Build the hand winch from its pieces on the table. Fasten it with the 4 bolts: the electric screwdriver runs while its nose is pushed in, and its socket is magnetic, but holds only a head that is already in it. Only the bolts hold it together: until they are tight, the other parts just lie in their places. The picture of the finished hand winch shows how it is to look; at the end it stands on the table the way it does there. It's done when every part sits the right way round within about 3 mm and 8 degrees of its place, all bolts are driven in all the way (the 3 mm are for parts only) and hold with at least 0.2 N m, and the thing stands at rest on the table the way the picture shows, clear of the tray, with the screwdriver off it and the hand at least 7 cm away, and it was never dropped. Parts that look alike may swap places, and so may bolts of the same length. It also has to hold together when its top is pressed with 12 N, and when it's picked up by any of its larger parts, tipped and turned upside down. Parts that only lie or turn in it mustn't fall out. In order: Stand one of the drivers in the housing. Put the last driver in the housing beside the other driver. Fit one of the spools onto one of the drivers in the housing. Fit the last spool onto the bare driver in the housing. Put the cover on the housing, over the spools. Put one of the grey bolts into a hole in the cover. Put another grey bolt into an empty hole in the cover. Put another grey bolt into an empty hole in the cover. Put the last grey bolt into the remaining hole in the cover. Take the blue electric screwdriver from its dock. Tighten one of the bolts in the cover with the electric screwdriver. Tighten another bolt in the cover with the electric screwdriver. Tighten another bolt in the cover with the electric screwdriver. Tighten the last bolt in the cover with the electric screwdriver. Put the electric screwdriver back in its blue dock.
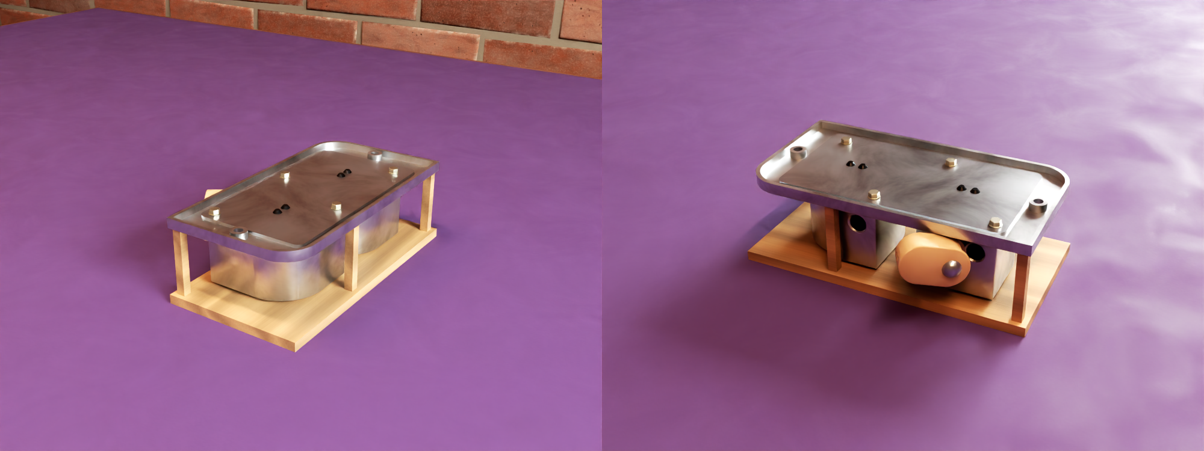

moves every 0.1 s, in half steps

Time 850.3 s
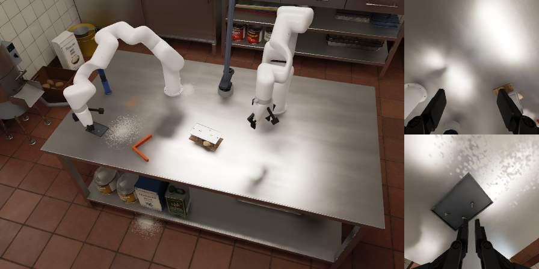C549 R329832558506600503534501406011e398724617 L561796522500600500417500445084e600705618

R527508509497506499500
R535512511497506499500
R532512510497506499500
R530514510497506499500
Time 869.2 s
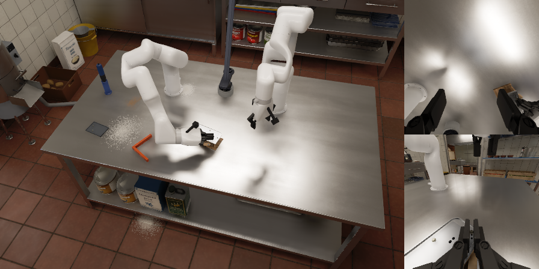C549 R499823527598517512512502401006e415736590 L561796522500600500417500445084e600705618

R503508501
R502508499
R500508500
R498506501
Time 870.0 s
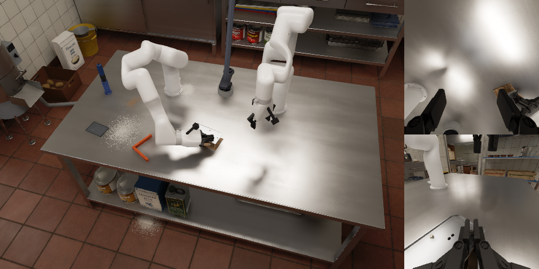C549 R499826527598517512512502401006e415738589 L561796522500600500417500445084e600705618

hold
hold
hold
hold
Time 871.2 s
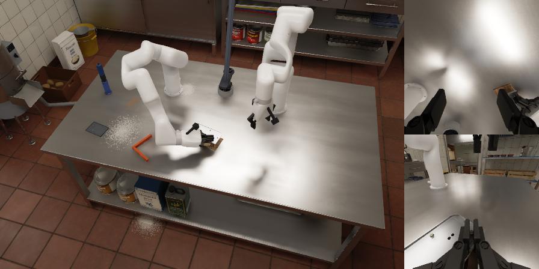C549 R499826527598517512512502401006e414738589 L561796522500600500417500445084e600705618

hold
R500502500
R500502500
hold
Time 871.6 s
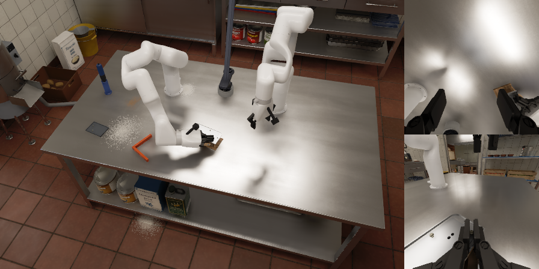C549 R499826527598517512512502401006e414739589 L561796522500600500417500445084e600705618

R498502501
R498502501
R498504501
R499504498
hold
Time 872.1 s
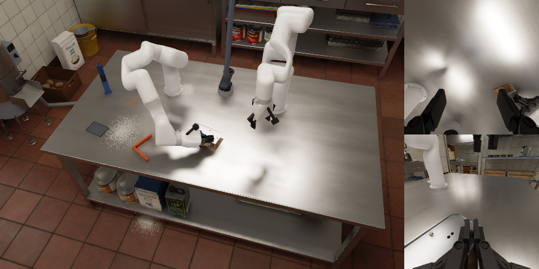C549 R499827527598517512512502401006e414739588 L561796522500600500417500445084e600705618

R502502499
hold
hold
R501500502
hold
hold
R500500500
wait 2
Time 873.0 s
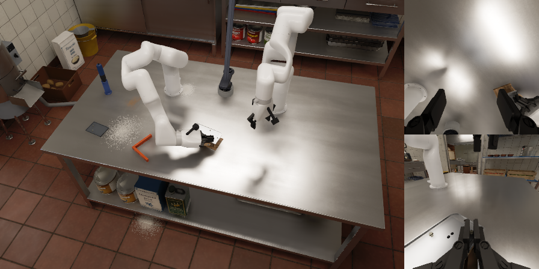C549 R499827527598517512512502401006e414739588 L561796522500600500417500445084e600705618

Re473514505
hold
hold
hold
hold
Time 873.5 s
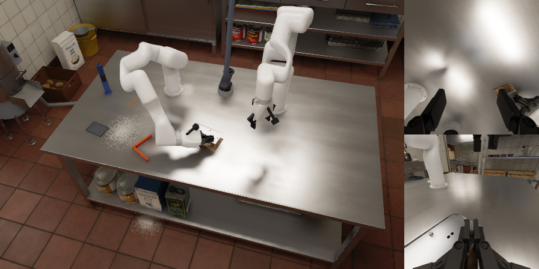C549 R499827527598517512512502401006e411741589 L561796522500600500417500445084e600705618

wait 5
R500500500500500500514
R500500500500500500505
hold
hold
hold
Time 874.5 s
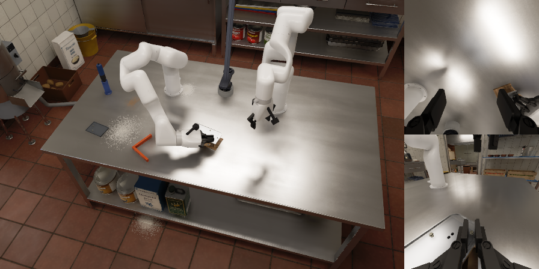C549 R499827527598517512512502401011e411741589 L561796522500600500417500445084e600705618

hold
hold
hold
hold
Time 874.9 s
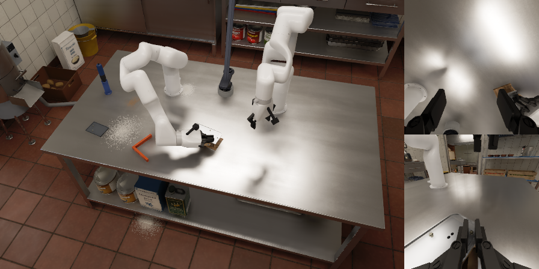C549 R499827527598517512512502401011e411741589 L561796522500600500417500445084e600705618

R498496501
R498492501
R498484501503500501500
R496478506507500505500
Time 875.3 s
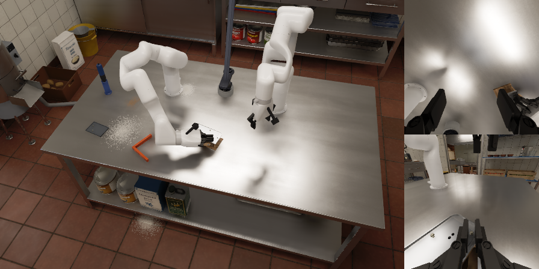C549 R499825527598517512512502401011e411739590 L561796522500600500417500445084e600705618

R487472514514504511500
R477470521524506517500
R469470527534508523500
R457472531541512528500
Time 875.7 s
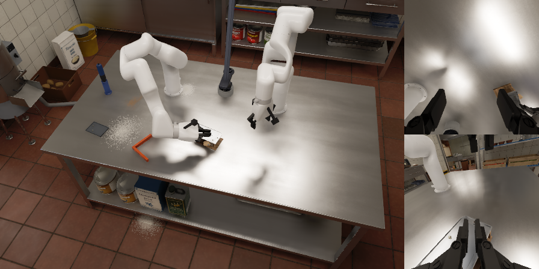C549 R495819531596527512506521402011e414728597 L561796522499600500417500445084e600705618

R447474536549516533500
R442478541554518535500
R439480538553522533500
R432484535552526536500
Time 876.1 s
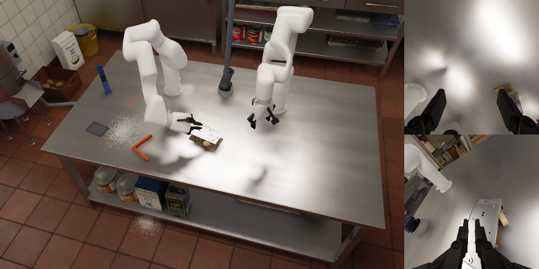C549 R482814539588545512483555418011e423715611 L561796522499600500417500445084e600705618

R430486529550526535500
R428488530551530534500
R424492528549534534500
R423492526547536534500
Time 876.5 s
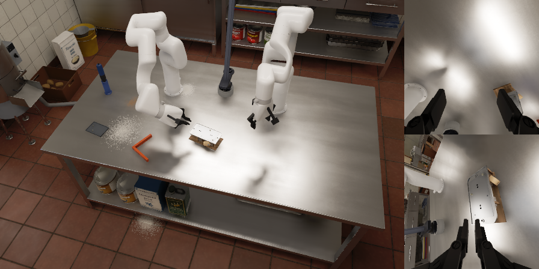C549 R467811545577562512451571450011e430708622 L561796522499600500417500445084e600705618

R422492524544538534500
R424492523541540533500
R422492522541542531500
R421494520541544531500
